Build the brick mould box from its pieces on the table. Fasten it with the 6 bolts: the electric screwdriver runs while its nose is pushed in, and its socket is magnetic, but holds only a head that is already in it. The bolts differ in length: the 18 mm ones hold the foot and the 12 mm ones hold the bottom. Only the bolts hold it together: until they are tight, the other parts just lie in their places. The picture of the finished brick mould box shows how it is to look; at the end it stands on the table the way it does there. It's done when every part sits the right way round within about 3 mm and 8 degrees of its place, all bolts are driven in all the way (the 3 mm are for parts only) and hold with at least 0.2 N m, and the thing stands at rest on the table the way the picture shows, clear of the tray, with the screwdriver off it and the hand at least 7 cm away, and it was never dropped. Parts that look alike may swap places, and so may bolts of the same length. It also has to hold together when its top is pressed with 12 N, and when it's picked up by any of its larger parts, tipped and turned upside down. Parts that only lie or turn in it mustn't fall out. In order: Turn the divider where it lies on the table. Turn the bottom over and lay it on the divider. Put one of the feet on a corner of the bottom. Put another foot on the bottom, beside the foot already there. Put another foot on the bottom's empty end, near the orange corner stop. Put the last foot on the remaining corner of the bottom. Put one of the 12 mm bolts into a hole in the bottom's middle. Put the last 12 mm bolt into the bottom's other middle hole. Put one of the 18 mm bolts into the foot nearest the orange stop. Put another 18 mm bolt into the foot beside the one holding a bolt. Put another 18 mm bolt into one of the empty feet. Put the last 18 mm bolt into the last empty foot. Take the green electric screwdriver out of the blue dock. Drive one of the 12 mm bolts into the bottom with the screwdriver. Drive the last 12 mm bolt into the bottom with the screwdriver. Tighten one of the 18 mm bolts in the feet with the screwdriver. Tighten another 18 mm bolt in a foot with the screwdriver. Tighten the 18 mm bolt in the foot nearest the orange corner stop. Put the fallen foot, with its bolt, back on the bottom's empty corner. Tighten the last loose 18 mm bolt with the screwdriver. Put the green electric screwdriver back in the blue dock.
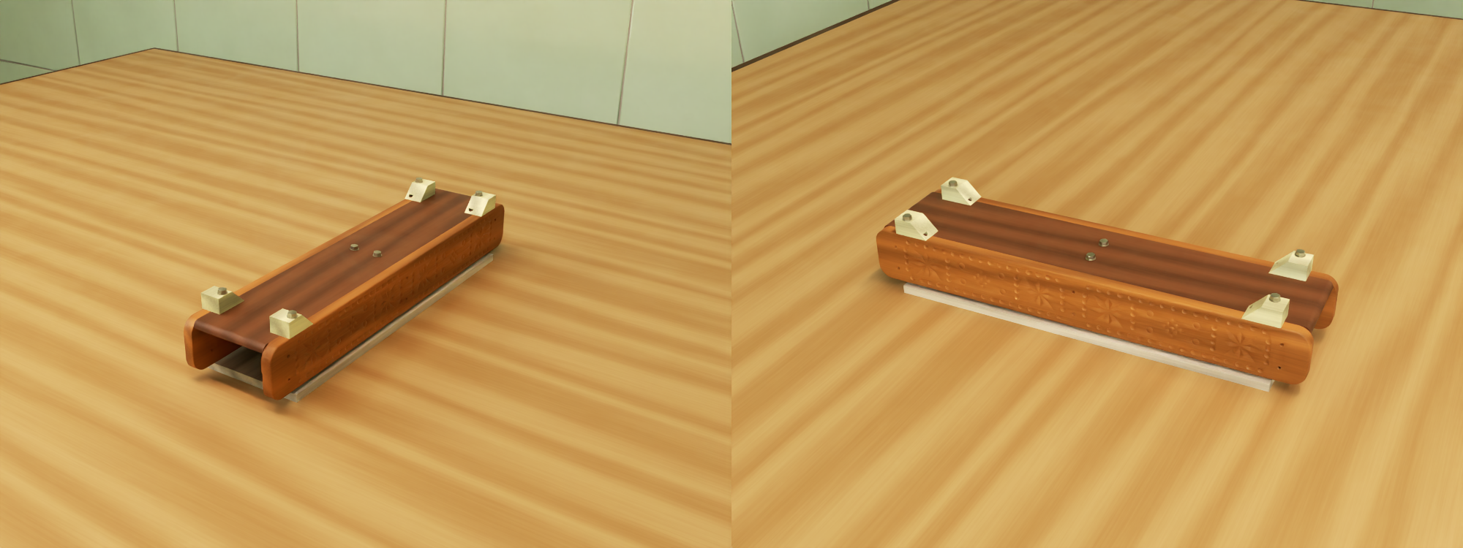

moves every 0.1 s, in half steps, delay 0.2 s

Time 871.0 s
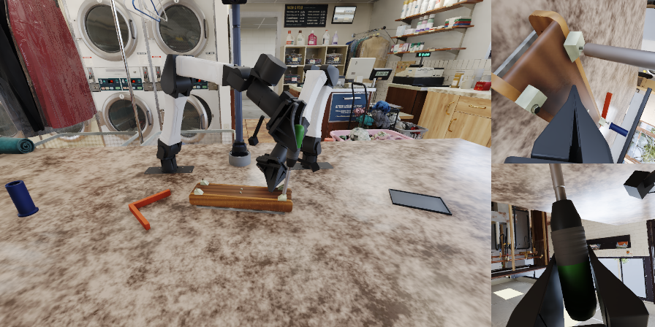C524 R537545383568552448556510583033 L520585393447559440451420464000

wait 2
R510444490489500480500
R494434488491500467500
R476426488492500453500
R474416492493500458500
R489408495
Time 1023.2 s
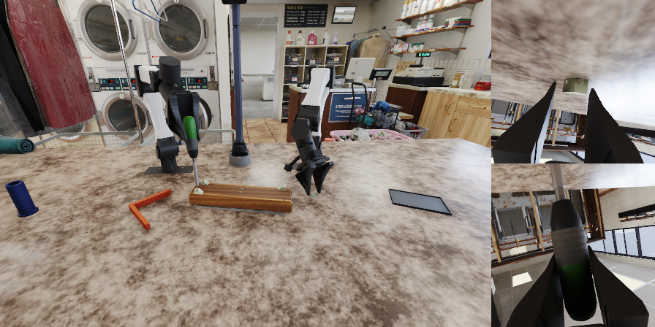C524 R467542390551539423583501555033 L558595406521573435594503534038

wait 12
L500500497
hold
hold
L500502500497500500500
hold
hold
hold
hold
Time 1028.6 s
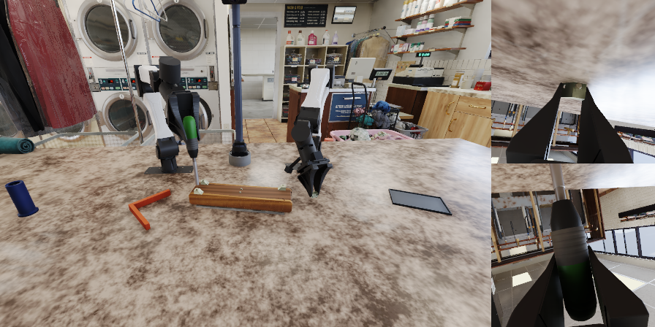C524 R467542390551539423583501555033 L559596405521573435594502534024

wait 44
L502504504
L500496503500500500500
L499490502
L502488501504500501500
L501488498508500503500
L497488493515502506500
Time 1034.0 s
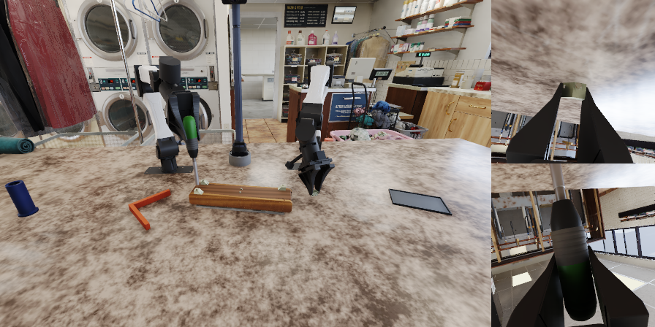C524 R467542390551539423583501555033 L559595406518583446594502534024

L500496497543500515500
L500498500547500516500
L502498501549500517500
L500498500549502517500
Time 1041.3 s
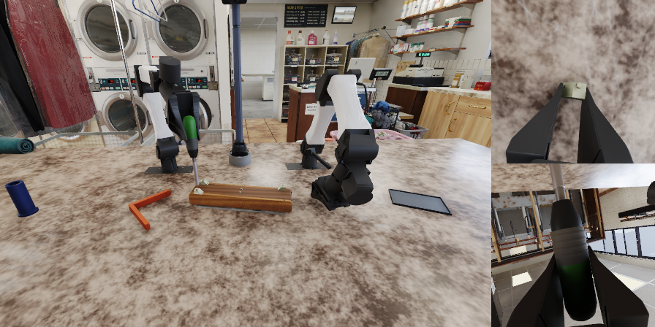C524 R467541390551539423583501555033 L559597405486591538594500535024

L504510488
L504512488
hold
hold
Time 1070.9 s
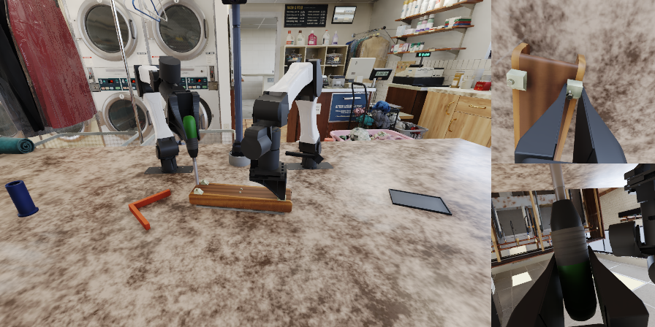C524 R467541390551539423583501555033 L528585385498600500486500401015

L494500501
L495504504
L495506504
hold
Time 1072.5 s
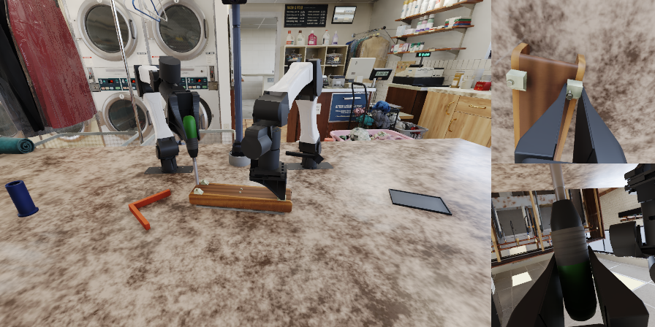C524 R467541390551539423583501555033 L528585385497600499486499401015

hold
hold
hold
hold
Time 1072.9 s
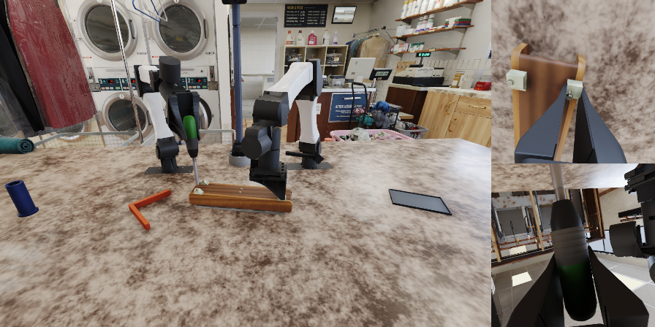C524 R467541390551539423583501555033 L528585385497600499486499401015

hold
hold
hold
hold
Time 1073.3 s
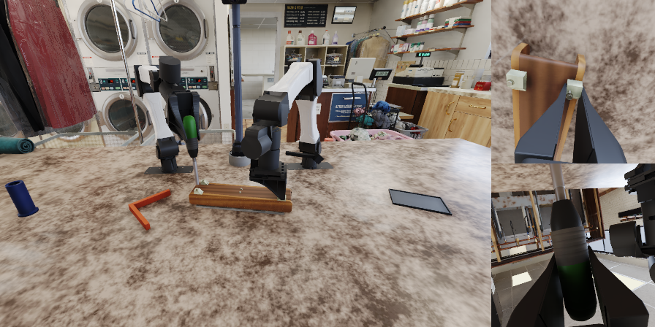C524 R467541390551539423583501555033 L528585385497600499486499401015

hold
hold
hold
hold
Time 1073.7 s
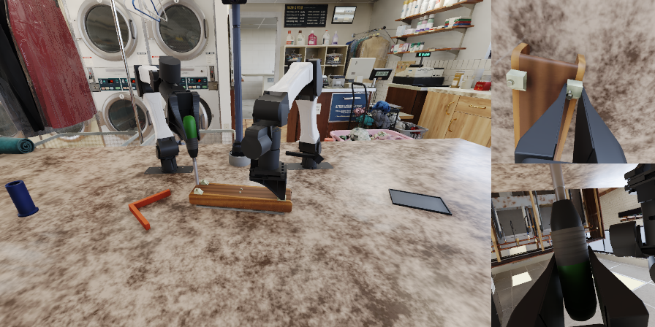C524 R467541390551539423583501555033 L528585385497600499486499401015

hold
hold
hold
hold
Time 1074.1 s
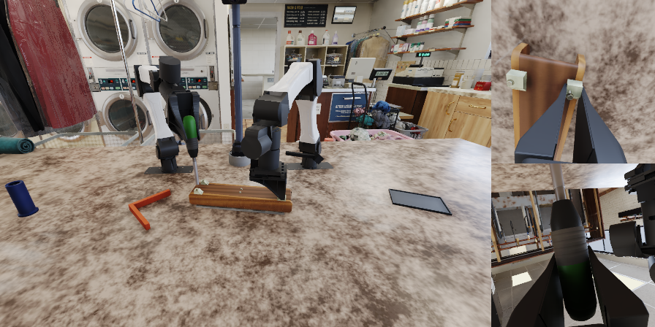C524 R467541390551539423583501555033 L528585385497600499486499401015

hold
hold
hold
hold
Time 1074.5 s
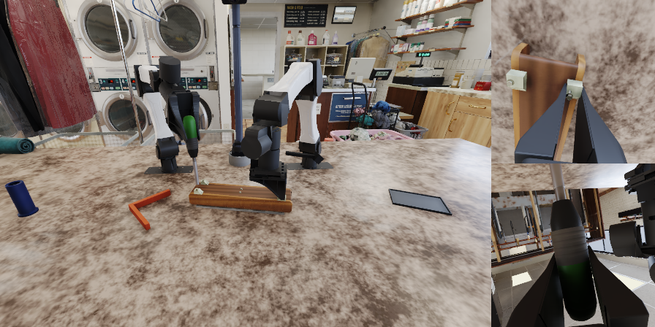C524 R467541390551539423583501555033 L528585385497600499486499401015

hold
hold
hold
hold
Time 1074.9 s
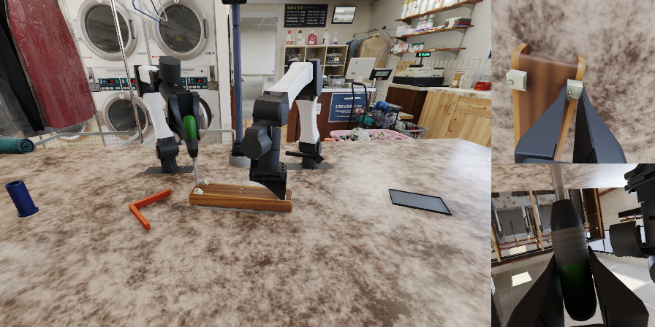C524 R467541390551539423583501555033 L528585385497600499486499401015

hold
hold
hold
hold
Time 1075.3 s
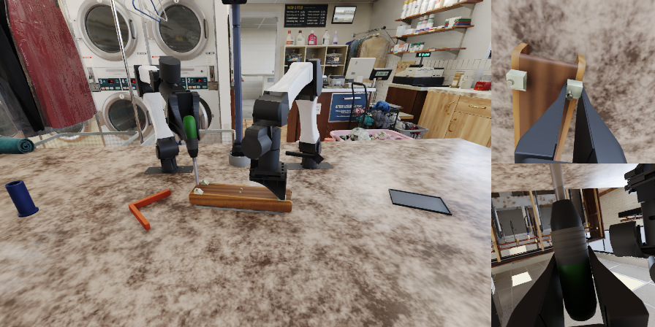C524 R467541390551539423583501555033 L528585385497600499486499401015

hold
hold
hold
hold
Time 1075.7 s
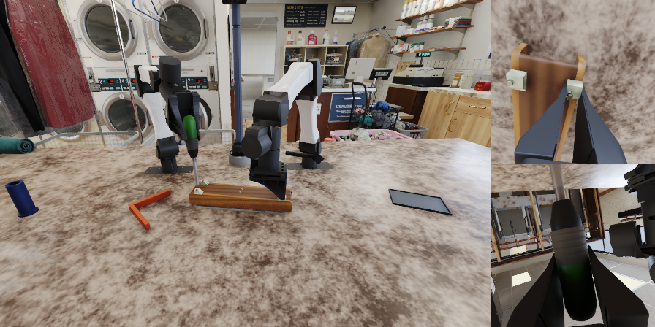C524 R467541390551539423583501555033 L528585385497600499486499401015

hold
hold
hold
hold
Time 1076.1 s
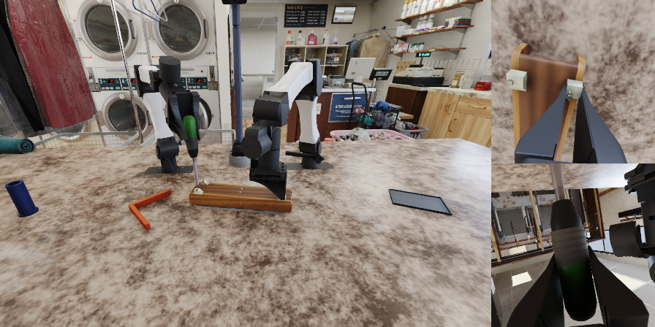C524 R467541390551539423583501555033 L528585385497600499486499401015

hold
hold
hold
hold
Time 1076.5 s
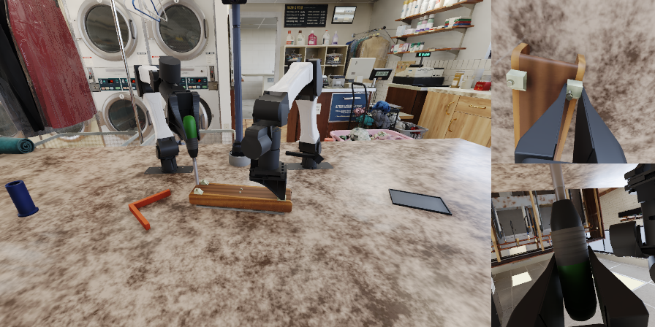C524 R467541390551539423583501555033 L528585385497600499486499401015

hold
hold
hold
hold
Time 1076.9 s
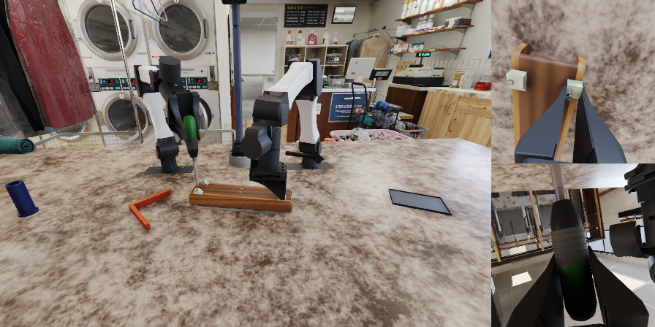C524 R467541390551539423583501555033 L528585385497600499486499401015

hold
hold
hold
hold
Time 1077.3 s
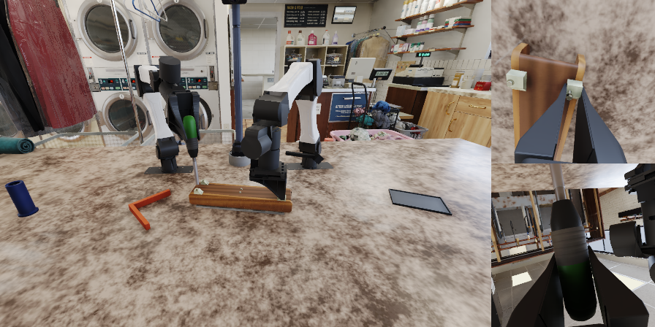C524 R467541390551539423583501555033 L528585385497600499486499401015

hold
hold
hold
hold
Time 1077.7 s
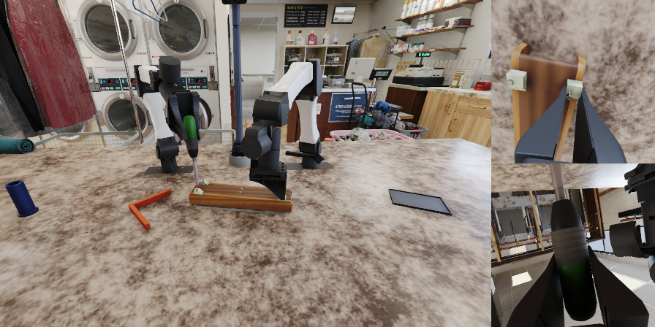C524 R467541390551539423583501555033 L528585385497600499486499401015

hold
hold
hold
hold
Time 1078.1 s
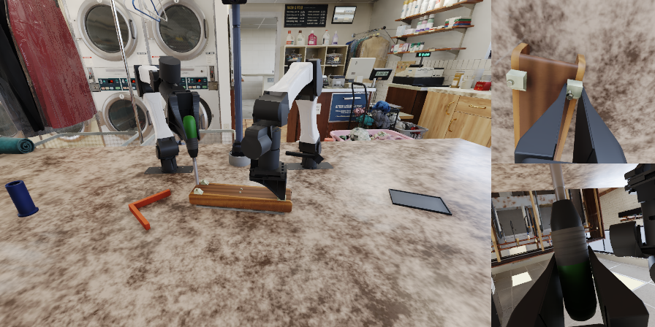C524 R467541390551539423583501555033 L528585385497600499486499401015

hold
hold
hold
hold
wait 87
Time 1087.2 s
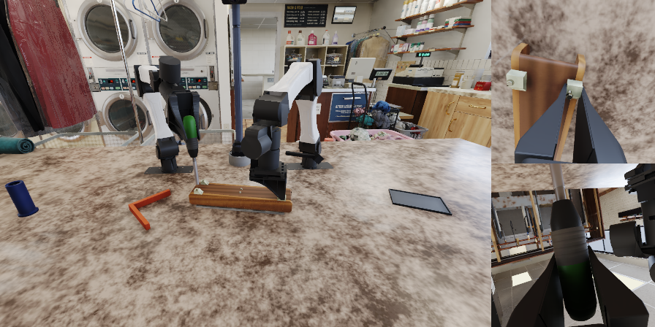C524 R467541390551539423583501555033 L528585385497600499486499401015

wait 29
R504450491 L496506502500500503514
R497436500 L497502500500500503513
R490422515 L497498500
R478414531486500492500 L497488500499500502500
R473418542486500492500 L496476499
R470430547487498494500 L498466496498500503500
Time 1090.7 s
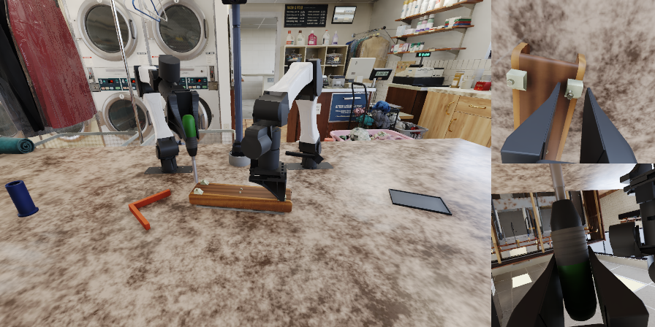C524 R465539393550540424583501555033 L528585385497600499486499401029

R470444543487500494500 L493462495
R480450532487500494500 L474460506494500508500
R483452520 L453460516495498514491
R493452507486500492500 L424470535496498519500
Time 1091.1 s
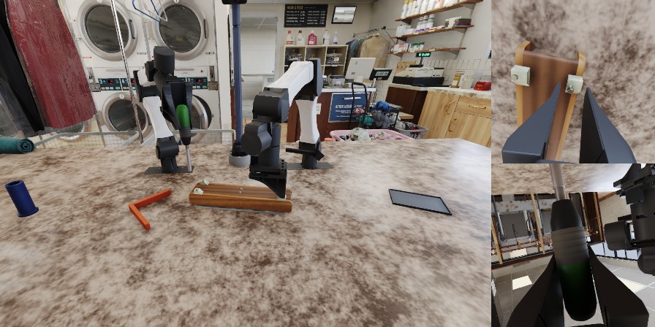C524 R459536402550543425583501556033 L528582386497600500486500401028

L405484549497498525494
L397490557498500528500
L399492561501500527495
L404496567503500527500
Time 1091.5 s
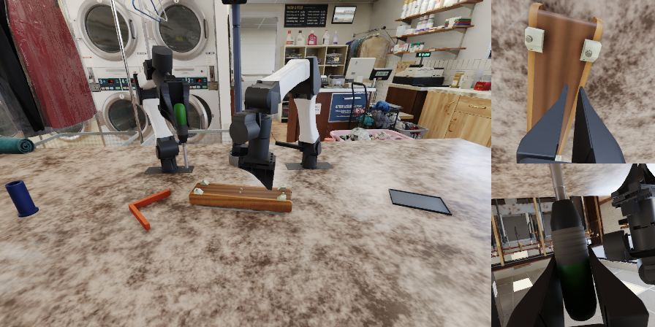C524 R456536405549544425583501556033 L514579392485599498487496401013

L411498572506500526494
L419498570508502523500
L427498566508502520500
L440500558506502519500
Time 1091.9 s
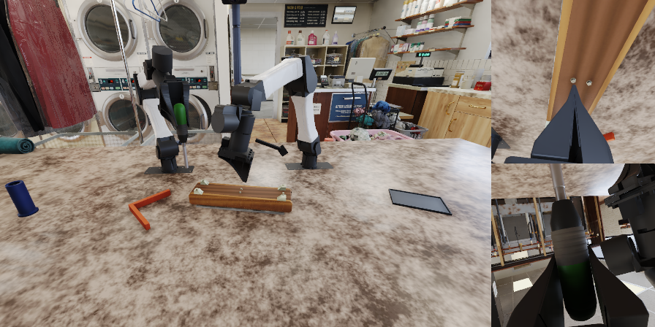C524 R456536405549544425583501556033 L496579404470595501487497401000

L455504551506502516500
L468506539
L477504526503500507500
L487500515
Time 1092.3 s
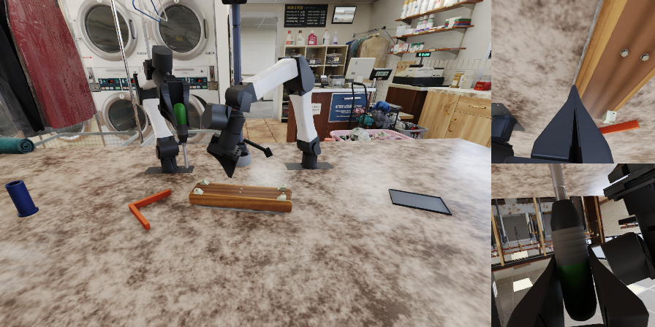C524 R456536405549544425583501555033 L486581413461592506486500401000

L493498510501500506500
hold
hold
L497492505
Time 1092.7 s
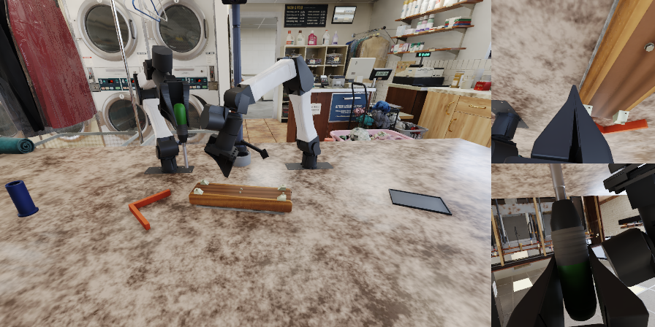C524 R456536405549544425583501556033 L484582415460591507486501401000

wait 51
L496494502500500503500
L500510497502500501500
L501528496503500500500
L499544494
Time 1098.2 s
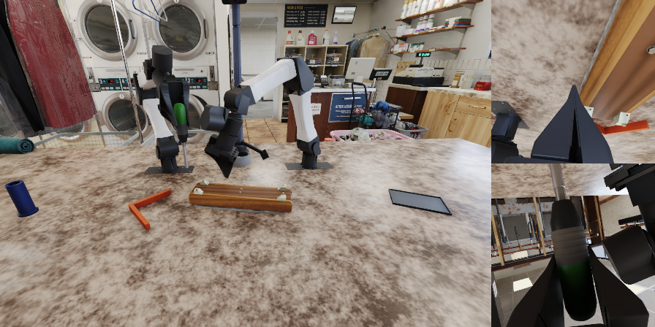C524 R456536405549544425583501556033 L484582415460591507486501401000

L500552493
L504550491
L502540490502502497500
L501524488
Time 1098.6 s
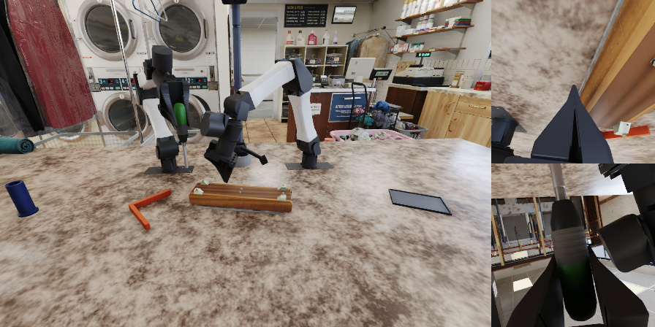C524 R456536405549544425583501556033 L484588414459591507486501401000

L498512489
L495504487500498500500
L495502487501494498500
L494500481500490500500
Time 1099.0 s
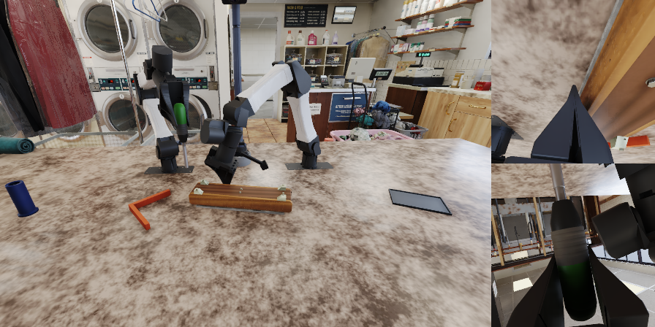C524 R456536405549544425583501555033 L484591413461592507486502401000

L491500474497490500500
L491498467497488500500
L490498459496486502500
L488500450495482504500
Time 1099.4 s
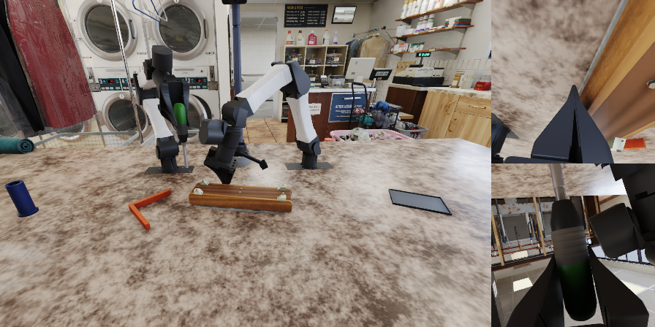C524 R456536405549544425583501556033 L484591412462592508491505401000

L489502449494480501500
L489502446494478501500
L490504444493478500500
L493504444493478500500
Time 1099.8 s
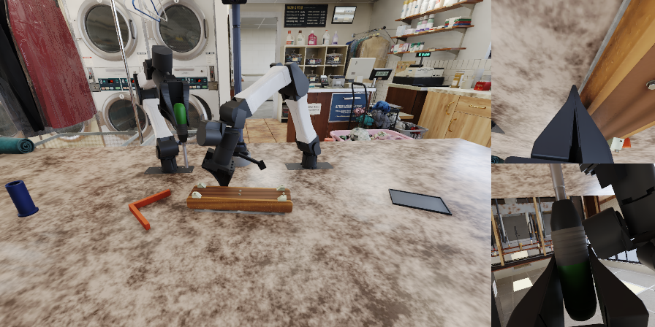C524 R456536405549544425583501556033 L482591407461592505501506400000

L494504442491476499500
L495504441491476499500
L496504439492476497500
L501506440492478497500
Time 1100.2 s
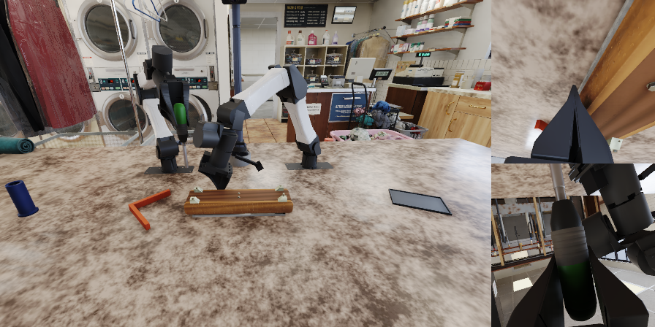C524 R456536405549544425583501556033 L480591402461592500513506401000

L504506442492478497500
L506506446492480497500
L507506449492480497500
L507506451493482495500
